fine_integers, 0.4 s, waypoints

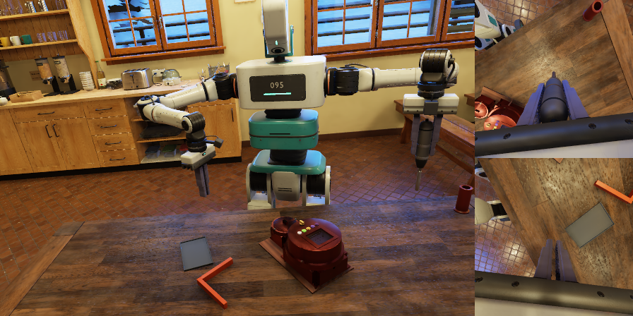R 400 -230 170, 0 0 -100, 96 -27 0, 7. L 304 459 307, 0 0 -100, 10 99 0, 35. Base. Camera 1292 215 718, -87 -30 -40, -28 95 -10
39982,-22985,17043,-25041,-18968,-9,742,30374,45902,30692,1610,31354,27,3546,0,0,0

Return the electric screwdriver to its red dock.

39955,-22997,17052,-25065,-18977,-32,871,20936,56577,29259,-3973,31181,-11,2,19,12,6
